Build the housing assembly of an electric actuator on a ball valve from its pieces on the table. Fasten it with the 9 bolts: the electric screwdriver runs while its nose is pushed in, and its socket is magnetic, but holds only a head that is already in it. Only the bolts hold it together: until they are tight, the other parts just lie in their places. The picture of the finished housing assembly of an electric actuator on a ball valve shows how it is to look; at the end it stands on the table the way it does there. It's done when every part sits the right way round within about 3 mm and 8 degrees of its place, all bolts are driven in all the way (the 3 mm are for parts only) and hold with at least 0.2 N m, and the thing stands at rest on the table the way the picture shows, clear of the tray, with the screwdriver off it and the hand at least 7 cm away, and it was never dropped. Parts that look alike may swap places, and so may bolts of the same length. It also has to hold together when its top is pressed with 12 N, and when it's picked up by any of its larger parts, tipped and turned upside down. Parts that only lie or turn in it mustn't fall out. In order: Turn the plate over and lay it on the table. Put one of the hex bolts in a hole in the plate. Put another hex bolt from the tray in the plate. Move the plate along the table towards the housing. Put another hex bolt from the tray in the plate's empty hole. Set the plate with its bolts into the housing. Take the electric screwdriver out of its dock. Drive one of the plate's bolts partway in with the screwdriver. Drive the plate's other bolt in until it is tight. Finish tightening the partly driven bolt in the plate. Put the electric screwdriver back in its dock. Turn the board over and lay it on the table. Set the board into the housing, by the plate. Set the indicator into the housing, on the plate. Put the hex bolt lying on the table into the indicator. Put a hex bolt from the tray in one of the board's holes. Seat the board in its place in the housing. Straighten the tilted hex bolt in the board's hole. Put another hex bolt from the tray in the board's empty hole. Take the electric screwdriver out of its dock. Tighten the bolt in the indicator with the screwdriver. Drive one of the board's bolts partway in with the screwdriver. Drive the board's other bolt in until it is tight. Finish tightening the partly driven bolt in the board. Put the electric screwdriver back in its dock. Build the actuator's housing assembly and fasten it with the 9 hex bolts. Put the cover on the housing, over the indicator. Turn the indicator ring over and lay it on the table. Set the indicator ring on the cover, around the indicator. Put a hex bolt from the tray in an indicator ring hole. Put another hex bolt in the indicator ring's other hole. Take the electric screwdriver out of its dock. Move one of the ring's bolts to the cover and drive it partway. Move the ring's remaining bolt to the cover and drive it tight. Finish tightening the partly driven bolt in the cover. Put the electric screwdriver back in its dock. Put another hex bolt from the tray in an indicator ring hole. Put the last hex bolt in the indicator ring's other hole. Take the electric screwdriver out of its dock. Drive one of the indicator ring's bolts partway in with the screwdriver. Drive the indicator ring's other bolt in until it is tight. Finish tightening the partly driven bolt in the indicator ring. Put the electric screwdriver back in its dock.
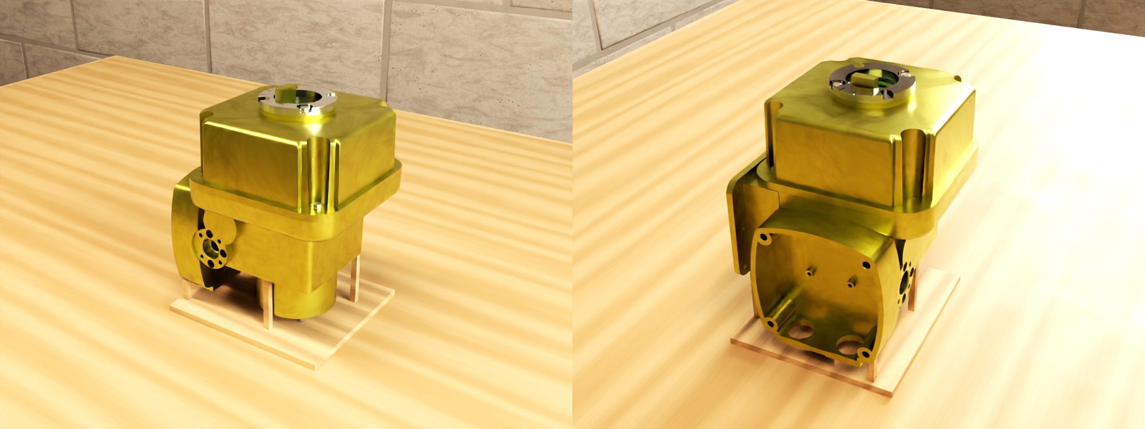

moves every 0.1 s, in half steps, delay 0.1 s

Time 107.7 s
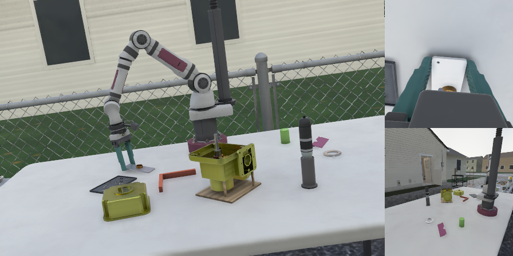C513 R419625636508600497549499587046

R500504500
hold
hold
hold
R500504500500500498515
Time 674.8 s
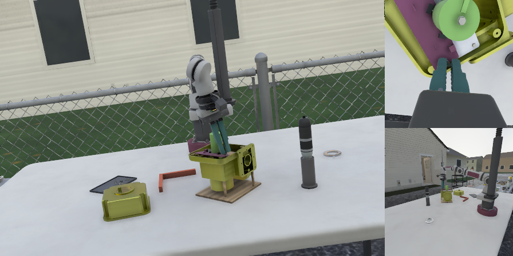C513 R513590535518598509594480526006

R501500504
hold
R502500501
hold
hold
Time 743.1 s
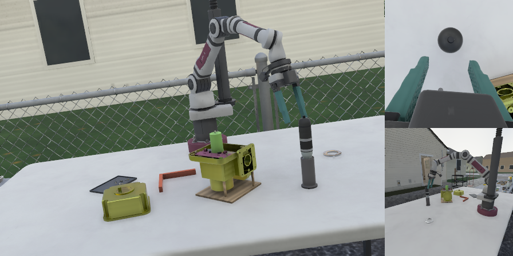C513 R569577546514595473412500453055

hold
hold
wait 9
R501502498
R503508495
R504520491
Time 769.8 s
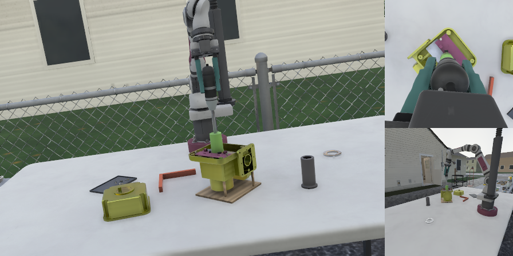C513 R508546545501595470400499495036

R496482501
R491476504
R478486509
R465504517
R455524519500500500500
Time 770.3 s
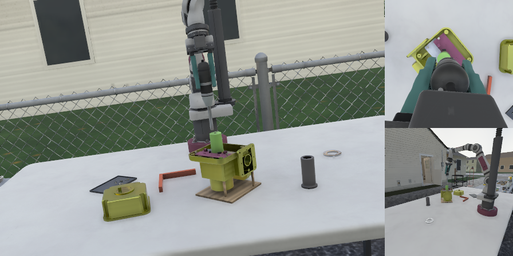C513 R503544547502595469400501495036

R451542520
R461548516
R474544512
R488532509
R497518505
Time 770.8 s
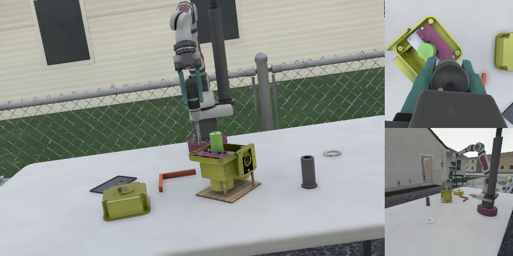C513 R495555551502595469400501495036

hold
R500500500
hold
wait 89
R498498499
R492500492
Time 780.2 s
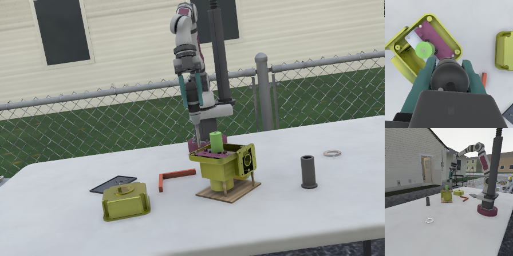C513 R494557551502595469400501495036

R488502486
R486502485
R487502487
R490502492
R495500495
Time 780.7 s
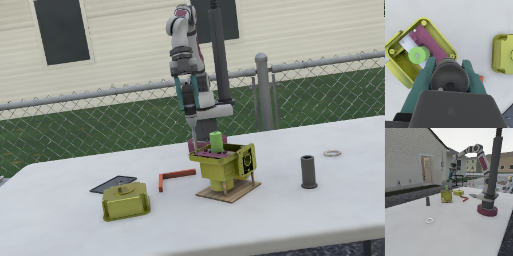C513 R491558548502595470400501495036

R500502498
hold
R500502502
R500500500
R500500498
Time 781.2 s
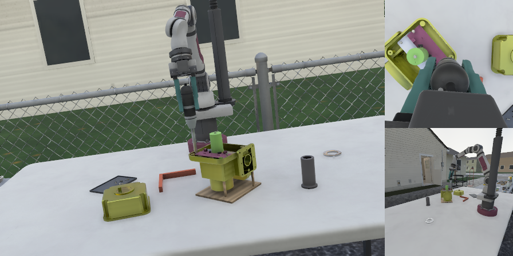C513 R491558547502595469400501495036

hold
R500502500
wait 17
R500504500
R500506500
R500506500
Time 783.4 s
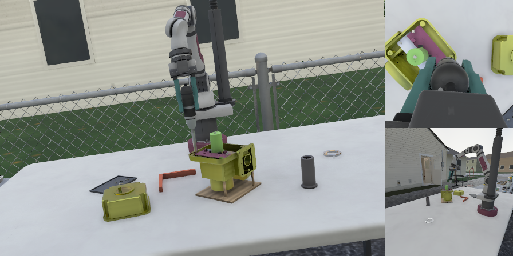C513 R491559547502595469400501495036

R500508500
hold
hold
R500506498
R500508500
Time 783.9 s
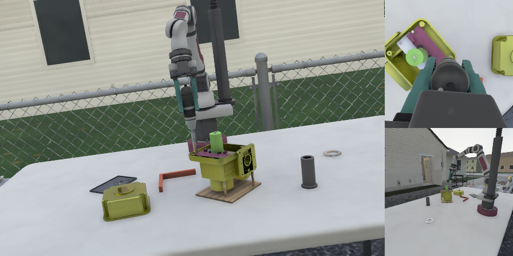C513 R491559547502595469400501495036

R500508500
hold
R500506500
hold
R500508500
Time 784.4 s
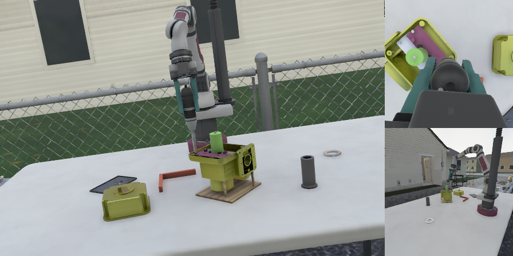C513 R491560547502595469400501495036

hold
hold
R500508500
hold
hold
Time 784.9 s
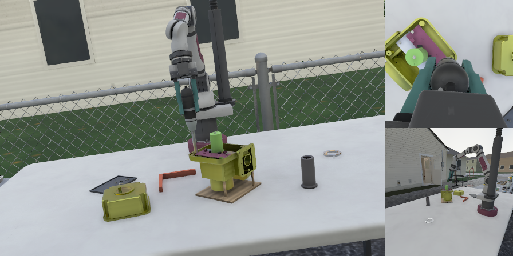C513 R491560547502595469400501495036

hold
hold
hold
hold
hold
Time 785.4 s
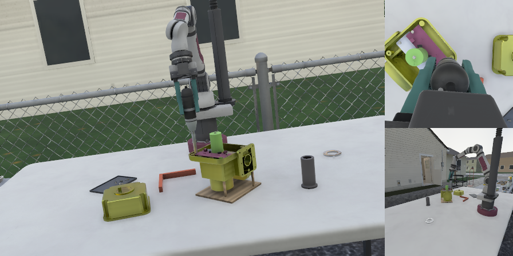C513 R491560547502595469400501495036

hold
R500504500
R500502500
R500498500
R500494502
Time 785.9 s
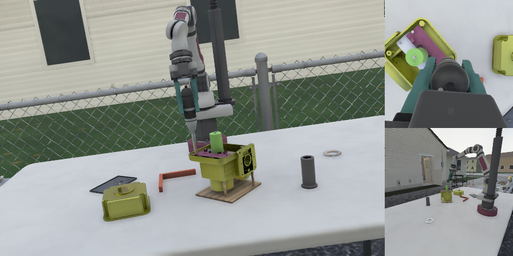C513 R491560547502595469400501495036

R502488500
R505476495
R508470484
R513474470498500500500
R525478457
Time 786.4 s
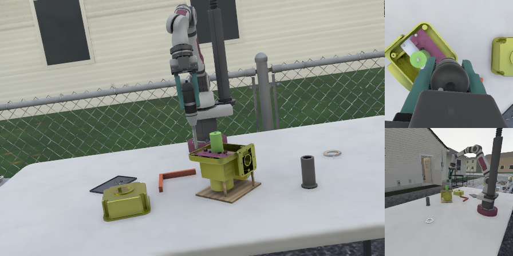C513 R493555544502595470400501495036

R541484447
R552494453
R559502470
R553506489
R543506506
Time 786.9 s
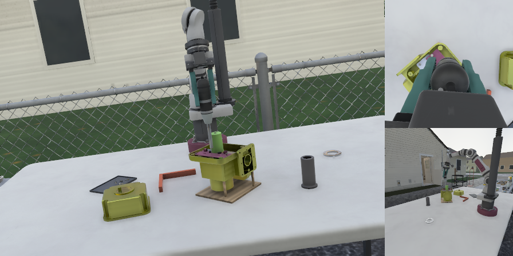C513 R506554534501595469400500496036

R530506513
R518506514
R506504509
hold
R500498502
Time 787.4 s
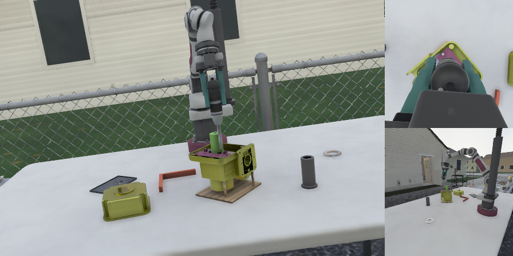C513 R511556537502595469400500495036

hold
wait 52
R504500493
R508502484
R512504483
R513506485
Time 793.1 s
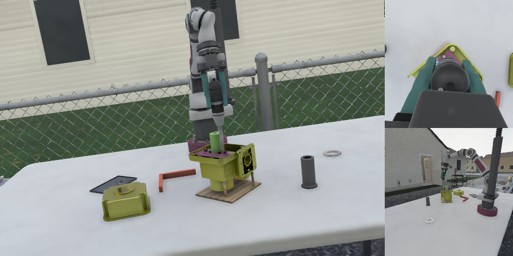C513 R512556534502595469400500495036

R507506488
R504502493
R501502498
R500502500
R500504500
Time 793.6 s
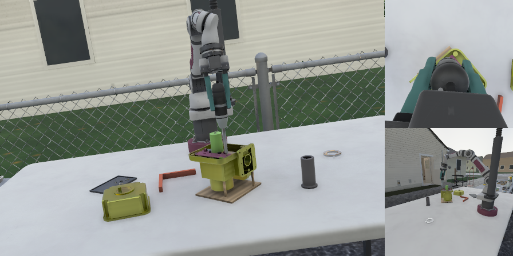C513 R514558532502595469400500495036

hold
R500500502
hold
R500502502
R502502501
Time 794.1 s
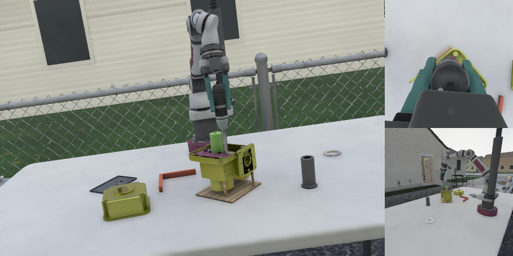C513 R514558532502595468400500495036

hold
hold
R500502500
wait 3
R500504500
R500506500
R500506500
